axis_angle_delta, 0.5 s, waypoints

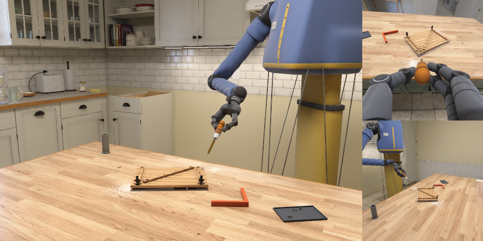R 532 140 172, 60 52 -61, 66 -75 1, 18, tips 0 -25 175, 15 18 177, -15 12 176. Base. Camera 1093 1679 523, -22 -96 -19, -97 23 0

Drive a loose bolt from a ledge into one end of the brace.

position: 1.2 7.0 0.1; rotation: 0.06 -0.12 -0.99 11.7; gripper: 0.3; thumb: 0.0 2.0 -0.8; index: 0.0 -2.3 -1.0; middle: 0.0 -0.6 -0.2
base: 0.0 0.0 0.0
